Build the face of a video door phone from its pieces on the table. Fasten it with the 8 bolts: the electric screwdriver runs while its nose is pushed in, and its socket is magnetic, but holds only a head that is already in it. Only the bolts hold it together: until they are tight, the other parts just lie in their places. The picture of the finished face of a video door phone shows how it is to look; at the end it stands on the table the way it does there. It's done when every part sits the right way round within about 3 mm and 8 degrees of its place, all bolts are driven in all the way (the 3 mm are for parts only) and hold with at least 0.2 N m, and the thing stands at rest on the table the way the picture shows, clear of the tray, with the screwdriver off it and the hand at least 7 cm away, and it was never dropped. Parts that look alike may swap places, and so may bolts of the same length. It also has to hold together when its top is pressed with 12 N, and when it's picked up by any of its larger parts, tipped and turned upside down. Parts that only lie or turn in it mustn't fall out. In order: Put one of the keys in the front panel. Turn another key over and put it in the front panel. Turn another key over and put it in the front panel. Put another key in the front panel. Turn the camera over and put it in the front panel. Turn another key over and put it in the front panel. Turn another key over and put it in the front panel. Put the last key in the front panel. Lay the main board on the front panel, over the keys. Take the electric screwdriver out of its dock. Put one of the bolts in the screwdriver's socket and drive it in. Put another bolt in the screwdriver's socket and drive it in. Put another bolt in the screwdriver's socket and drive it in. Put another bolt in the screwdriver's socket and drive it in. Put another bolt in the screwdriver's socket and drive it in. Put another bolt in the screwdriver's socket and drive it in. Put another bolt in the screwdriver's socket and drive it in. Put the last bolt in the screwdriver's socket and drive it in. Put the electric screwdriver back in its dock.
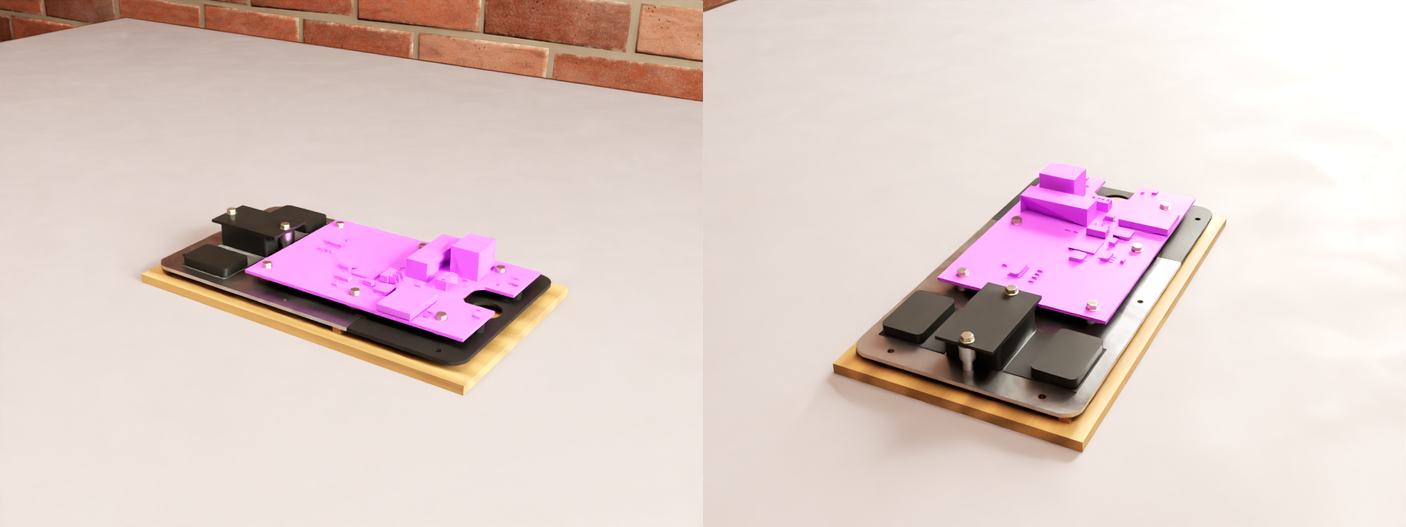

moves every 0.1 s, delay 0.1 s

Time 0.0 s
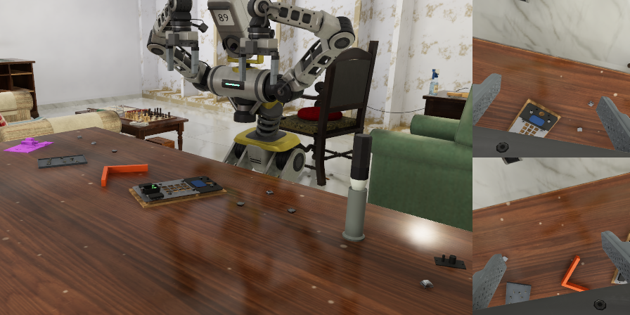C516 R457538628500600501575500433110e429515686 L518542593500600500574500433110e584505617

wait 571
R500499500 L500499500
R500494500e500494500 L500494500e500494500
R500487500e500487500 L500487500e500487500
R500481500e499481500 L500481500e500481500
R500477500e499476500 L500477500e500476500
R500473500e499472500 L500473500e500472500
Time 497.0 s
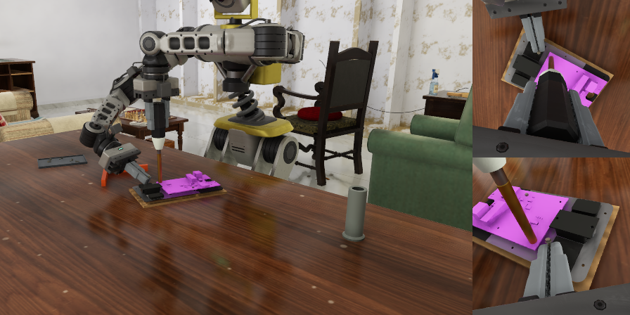C516 R442603538578549461455500411002e408555628 L450567540500600500573499568034e520510523

R497498501 L498472507
R496492505500500500500 L496466515
R495485511499500498500 L495462521e491478506
R496480519498500496500 L493463529
R499477526497499493500 L491467536
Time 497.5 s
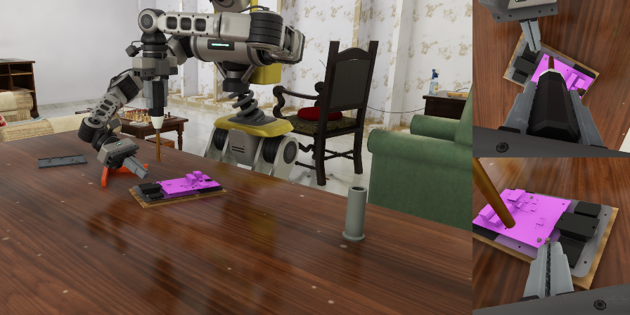C516 R440598543579547460455500411002e403554634 L448549549500600500573500568034e516500526

R502478534495499490500 L490476538
R504481540494500488500 L491483535
R505486541494500488500 L493489528
R506490536495499489500 L495493520
R505494528496499491500 L497497511
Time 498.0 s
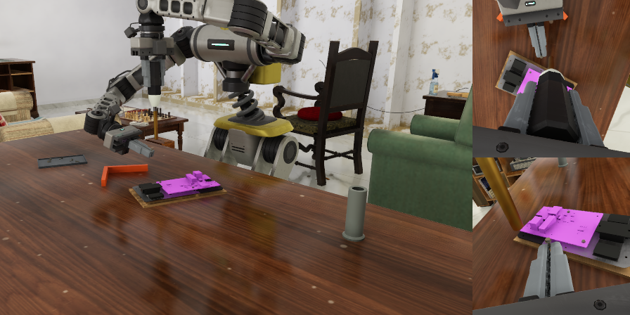C516 R442589562586528457455500411002e398558656 L443541565500600500573500568034e506495531

R503498518497500493500
R502499510 L500499501
hold
R500500501
hold
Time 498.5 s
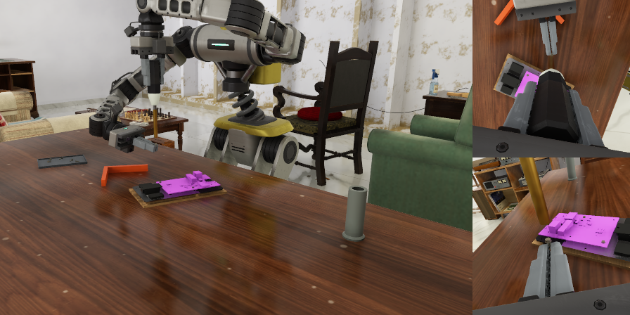C516 R443588567587521456455500411002e398560662 L443541566500600500573500568034e506495532

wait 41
L500499500500498500500
L500500500500493500500
L499501500500486500500
L499503501500477500500
L499505502500469500500
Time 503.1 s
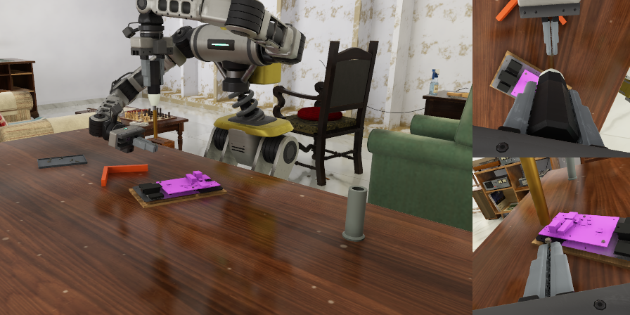C516 R443588567587521456455500411002e398560661 L443542566500600500562500578034e506495532

L500505502500467500500
L500505501500470500500
L500505501500478500500
L500504501500487500500
L500503500
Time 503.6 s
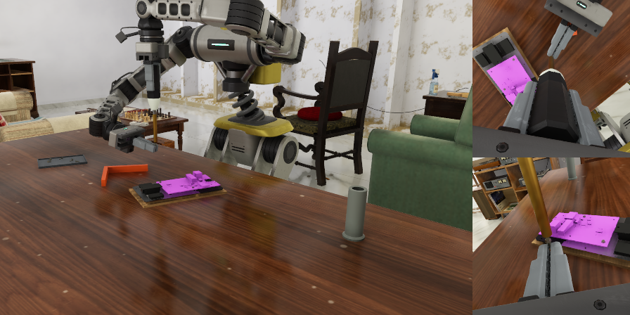C516 R443588567587521456455500411002e398560661 L443545567500600500517500598034e506494532

L500502500500497500500e501497501
Re498498499 L500501500500491500500
L500500500499485500500
L500500500499482500500
L501500500499485500500
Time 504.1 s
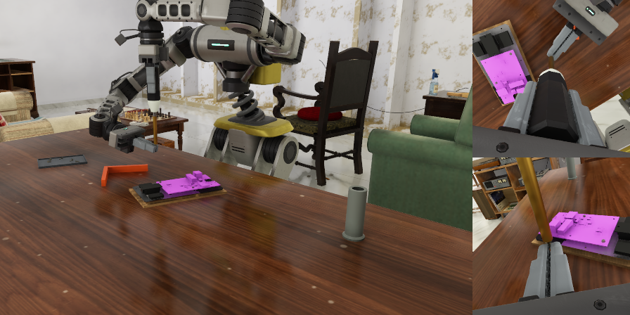C516 R443588567587522456455500411002e398560661 L443546567501600500500500600034e506493532

R500499500 L501499500500500500500
L501499499500513500500
L500499500500512500500
L500498500
hold
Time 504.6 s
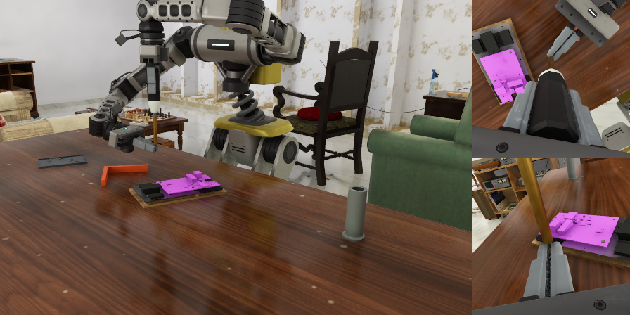C516 R443588567587521456455500411002e398559661 L443546567500600500504500600034e506493532

hold
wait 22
R500500500500500500514
R500501500500500500507
hold
hold
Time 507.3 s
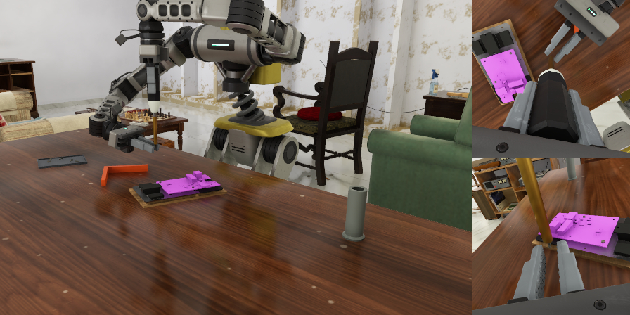C516 R443588567587521456455500411007e398560661 L443546567500600500504500600034e506493532

hold
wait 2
R498499501 L500498500
R495499503 L500497500
R487499506499499503500 L501495498
R478500510498498507500 L502495496
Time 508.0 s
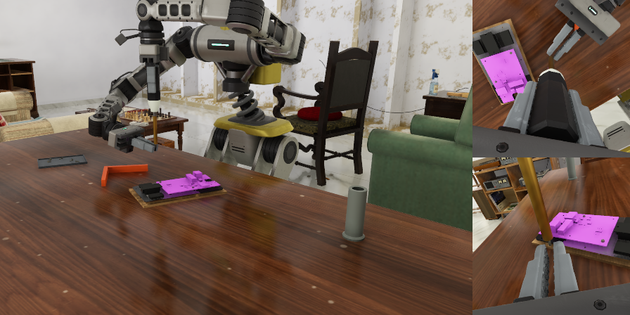C516 R442588568587521456455500411008e398559662 L443546567500600500504500600034e506493532

R469500514497496513500 L503497488
R462502518496494518500 L505501478
R455504520495492523500 L507506467
R450506522495490527500 L509511458
R448506523495487529500 L510514453
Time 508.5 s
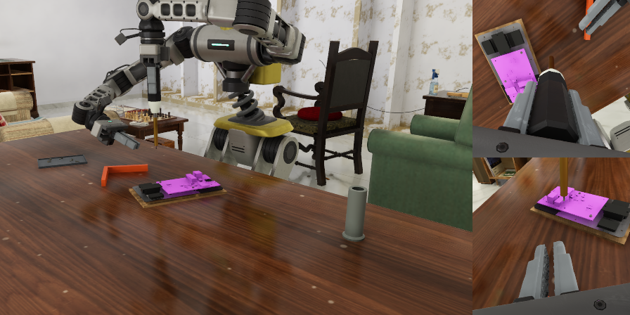C516 R422589577581545463468481407008e391549667 L445547556500600500504500600034e513496528

R448506524496486529500 L511516450
R447506524497485529500 L510517455
R447506524498484528500 L509518463
R447506523499482527500e493480503 L506517475
R447507523500482527500 L504514484
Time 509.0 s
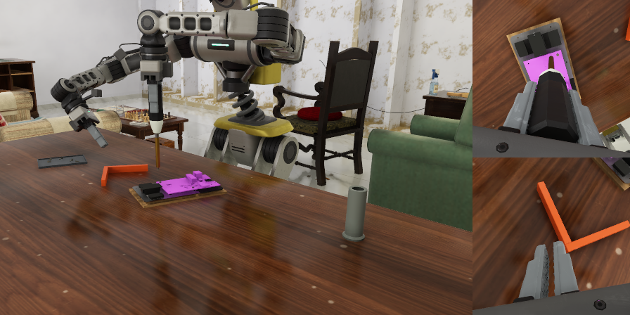C516 R394593590556580478508468406008e386538670 L450556533500600501504499600034e522503523

R447507522501481527500 L502510492
R447507523502480526500 L500505497
R449507523503480524500 L500502500
R451508522504482522500 L500500501
R459509518504485518500
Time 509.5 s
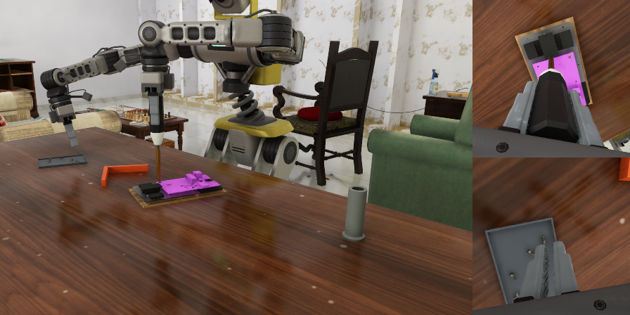C516 R366596602518598494553485416008e385532671 L451561530500600500504500600034e523505523

R469510514504489514500
R481509509503493509500
R490507504
R496504501500499502500
R499502500
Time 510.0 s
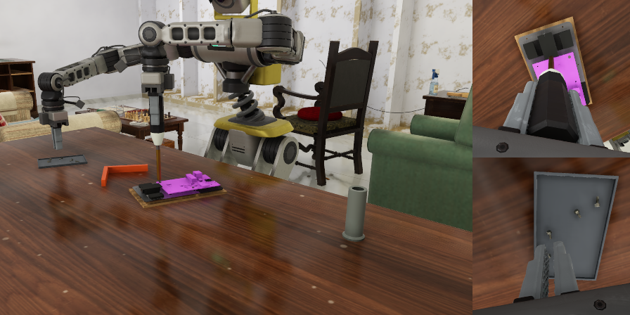C516 R354601607501600500566500425008e385533671 L451561530500600500504500600034e523505523

R501500500500500500500
L500499500
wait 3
R500500500
hold
hold
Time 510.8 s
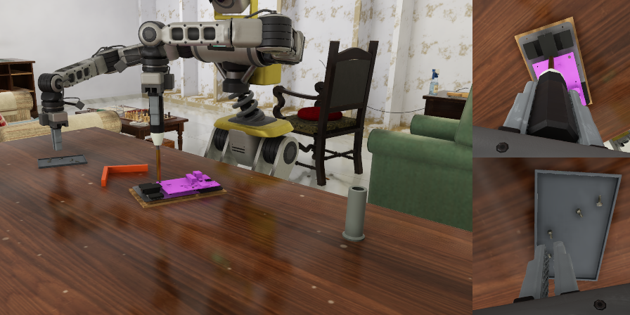C516 R354601607500600500566500425008e385533671 L451561530500600500504500600034e523505523

R500500500
hold
hold
hold
hold
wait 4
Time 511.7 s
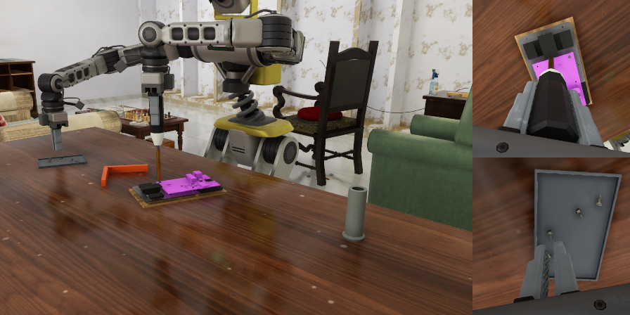C516 R354601607500600500566500425008e385533671 L451561530500600500504500600034e523505523

hold
hold
hold
hold
hold
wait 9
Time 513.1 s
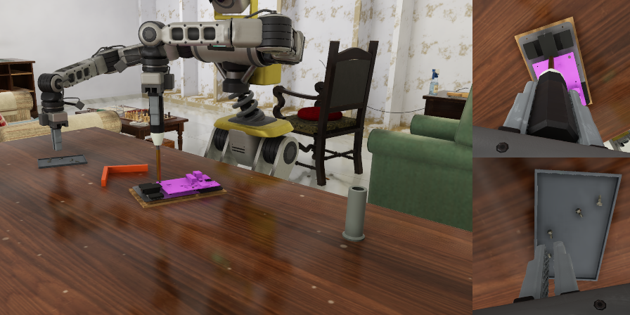C516 R354601607500600500566500425008e385533671 L451561530500600500504500600034e523505523

hold
hold
hold
hold
hold
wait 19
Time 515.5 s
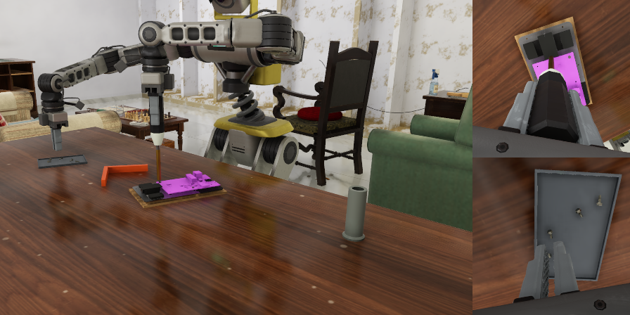C516 R354601607500600500566500425008e385533671 L451561530500600500504500600034e523505523

hold
hold
hold
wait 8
R500502500 L500500500
R499505500 L500501500
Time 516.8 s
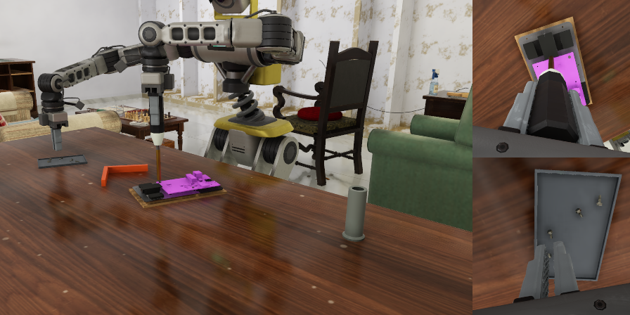C516 R354601607500600500566500425008e385533671 L451561530500600500504500600034e523505523

R499510500500501500500 L500502500
R499514499500502500500 L500502501
R499515499 L500502501
R500514500500501500500 L500501500
R500510500
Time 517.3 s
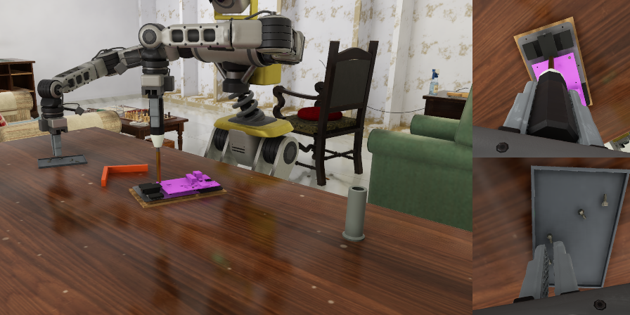C516 R353607607501600500565500424008e385535669 L451563530500600500504500600034e523505523

R500507501
hold
R501501500
R501501500500500500492
hold
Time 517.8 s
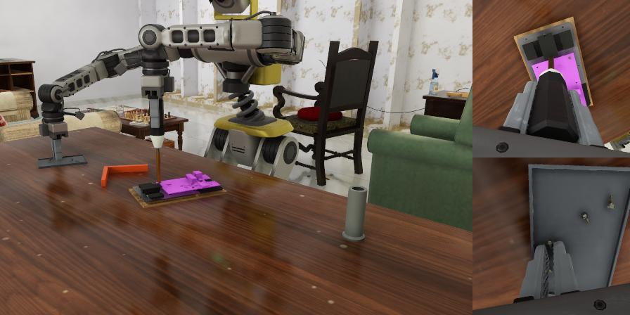C516 R354610607500600500564500423008e386536669 L451563530500600500504500600034e523505523

hold
hold
hold
R500501500
hold
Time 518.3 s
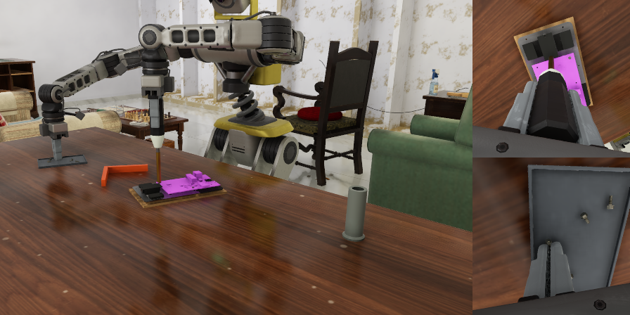C516 R354610607500600500564500423002e386536669 L451563530500600500504500600034e523505523

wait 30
R500500500
R500497500 L500500500
R500493500
R503488497499501499500 L500501500
R508484494499503498500 L500502500
R517480489498506495500 L500502500
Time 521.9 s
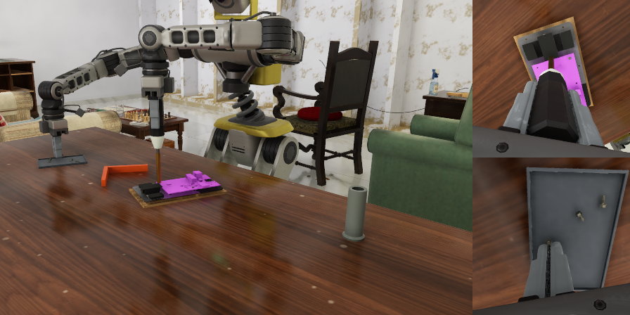C516 R355606606501600499563499423002e385535669 L451563530500600500504500600034e523506523

R526479484497509493500 L500501500
R536483479496512490500 L501502500
R543486474496514488500 L500503500
R547489470496515486500 L500504500
R548491470497515485500 L500504500e499498500
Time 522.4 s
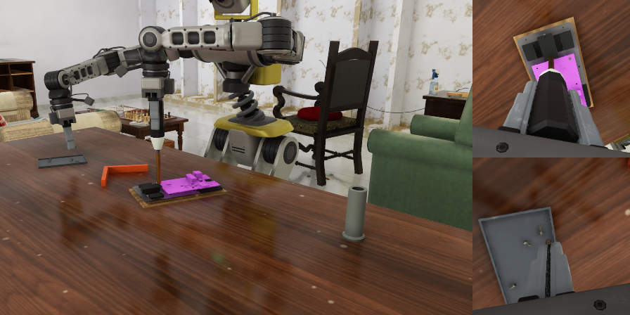C516 R372597595517598492545485412002e385534669 L451564530500600500504500600034e523506523

R549493470497515484500 L500504500
R549494470498515484500
R549496470499515484500 L500504500
R547496469499515484500
R547498470500514483500 L500504499
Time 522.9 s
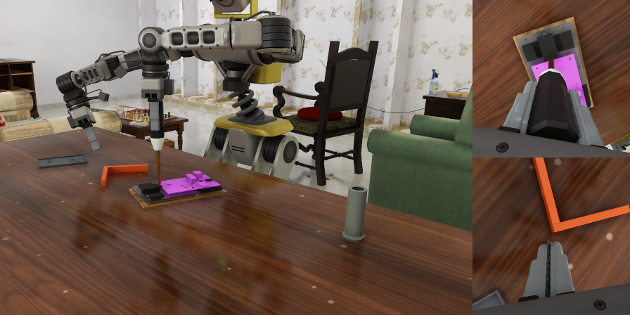C516 R400593578542588479509473404002e387540660 L451564530500600500504500600034e522505523

R548499471501514483500
R549501470502513483500
R549501470502513482500 L500504500
R548503470503512482500
R546503471503512482500e513516480
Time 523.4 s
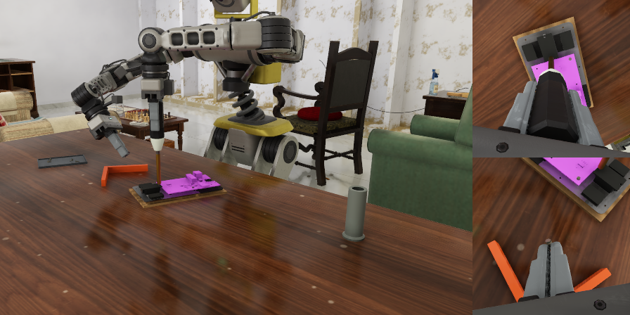C516 R426594562562572470478479405002e393548650 L451565530500600501504499600034e522506523

R546504471504511482500 L500504500
R545505472504510482500
R542507474504508484500
R537509478504507487500
R529511483503505490500 L500504500
